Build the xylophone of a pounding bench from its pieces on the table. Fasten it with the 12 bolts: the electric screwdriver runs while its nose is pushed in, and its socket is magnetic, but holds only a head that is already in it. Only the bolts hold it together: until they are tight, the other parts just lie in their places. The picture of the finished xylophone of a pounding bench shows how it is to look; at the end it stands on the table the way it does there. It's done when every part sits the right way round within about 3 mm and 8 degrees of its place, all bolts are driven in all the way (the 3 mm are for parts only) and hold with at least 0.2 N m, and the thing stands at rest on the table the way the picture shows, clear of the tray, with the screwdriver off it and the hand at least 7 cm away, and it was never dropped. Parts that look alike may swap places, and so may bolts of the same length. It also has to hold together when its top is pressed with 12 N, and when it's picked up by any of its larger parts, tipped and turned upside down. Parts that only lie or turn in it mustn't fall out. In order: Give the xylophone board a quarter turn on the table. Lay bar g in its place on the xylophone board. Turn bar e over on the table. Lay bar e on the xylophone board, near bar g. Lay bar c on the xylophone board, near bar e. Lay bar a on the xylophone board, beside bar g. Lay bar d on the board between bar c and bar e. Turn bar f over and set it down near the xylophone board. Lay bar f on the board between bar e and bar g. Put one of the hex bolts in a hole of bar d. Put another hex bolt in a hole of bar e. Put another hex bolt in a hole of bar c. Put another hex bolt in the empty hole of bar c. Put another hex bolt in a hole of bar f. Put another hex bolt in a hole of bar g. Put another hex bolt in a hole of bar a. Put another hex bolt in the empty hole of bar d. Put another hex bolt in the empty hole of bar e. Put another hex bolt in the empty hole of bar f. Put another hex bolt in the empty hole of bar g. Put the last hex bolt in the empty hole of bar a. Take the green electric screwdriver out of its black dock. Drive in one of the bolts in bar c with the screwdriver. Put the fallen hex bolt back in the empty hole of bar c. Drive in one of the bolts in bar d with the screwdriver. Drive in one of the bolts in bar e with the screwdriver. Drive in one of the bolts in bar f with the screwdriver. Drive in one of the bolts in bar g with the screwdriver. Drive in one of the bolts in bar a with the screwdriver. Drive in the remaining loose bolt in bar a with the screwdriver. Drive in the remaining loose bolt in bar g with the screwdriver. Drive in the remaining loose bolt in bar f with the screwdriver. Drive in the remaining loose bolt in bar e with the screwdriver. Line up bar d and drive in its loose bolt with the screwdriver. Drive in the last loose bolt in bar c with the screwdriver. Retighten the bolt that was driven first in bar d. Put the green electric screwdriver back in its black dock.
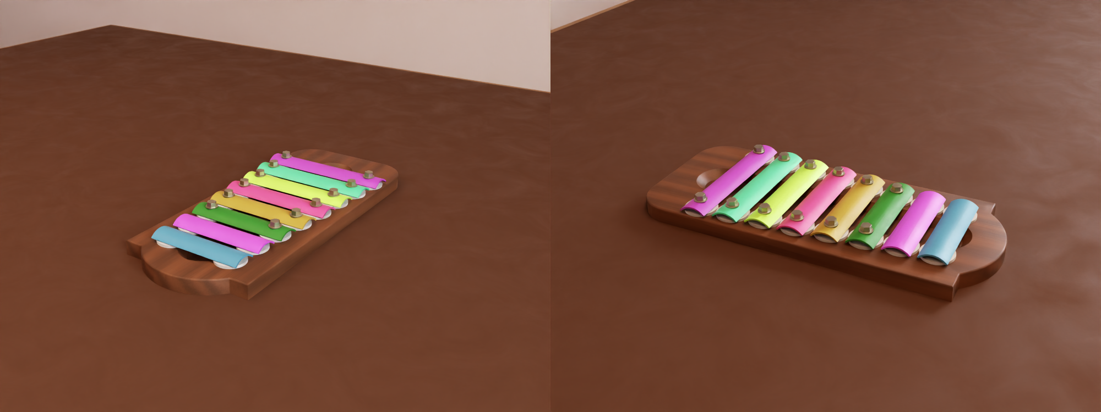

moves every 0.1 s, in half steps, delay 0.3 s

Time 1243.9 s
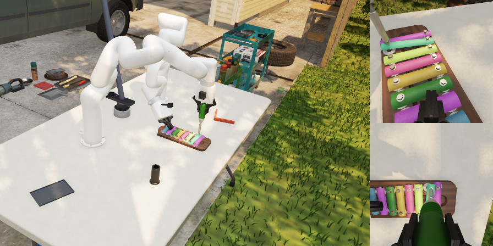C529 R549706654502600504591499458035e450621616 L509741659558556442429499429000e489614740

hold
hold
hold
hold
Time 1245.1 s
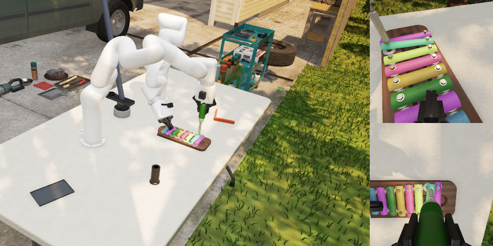C529 R549706654502600504591499458035e450621616 L509741659558556442429499429000e489614740

hold
hold
hold
hold
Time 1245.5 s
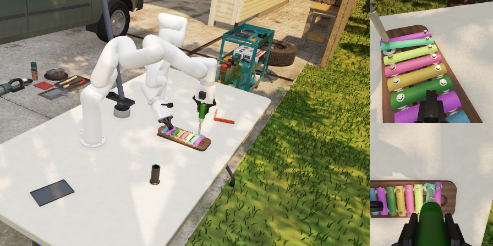C529 R549706654502600504591499458035e450621616 L509741659558556442429499429000e489614740

hold
hold
hold
hold
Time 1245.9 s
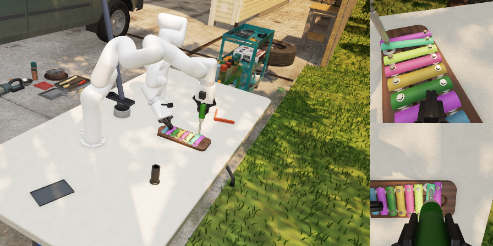C529 R549706654502600504591499458035e450621616 L509741659558556442429499429000e489614740

hold
hold
hold
hold
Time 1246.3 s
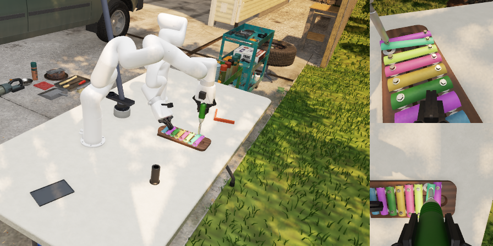C529 R549706654502600504591499458035e450621616 L509741659558556442429499429000e489614740

hold
hold
hold
hold
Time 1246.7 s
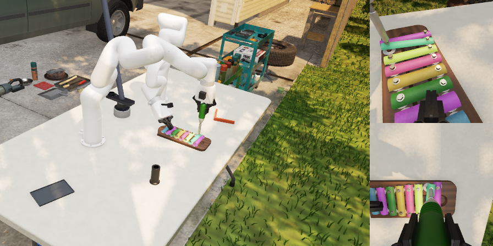C529 R549706654502600504591499458035e450621616 L509741659558556442429499429000e489614740

hold
hold
hold
hold
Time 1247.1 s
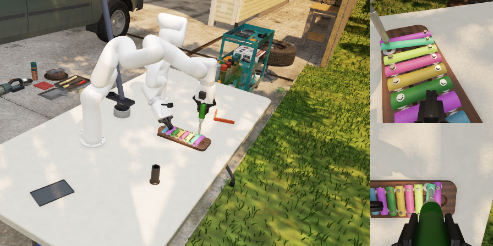C529 R549706654502600504591499458035e450621616 L509741659558556442429499429000e489614740

hold
hold
hold
hold
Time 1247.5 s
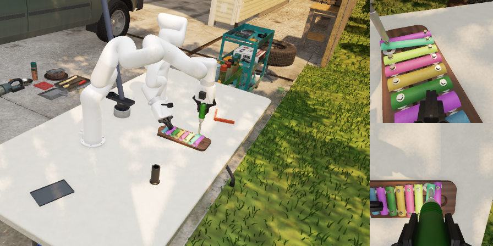C529 R549706654502600504591499458035e450621616 L509741659558556442429499429000e489614740

hold
hold
R500500500502500499500
hold
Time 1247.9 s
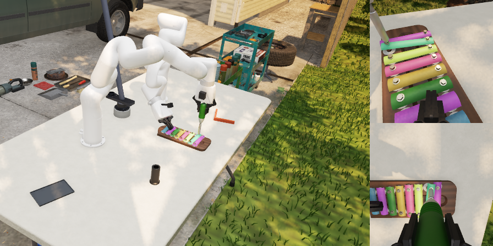C529 R549706654502600504591499458035e450621616 L509741659558556442429499429000e489614740

R500500500
R501500502
hold
hold
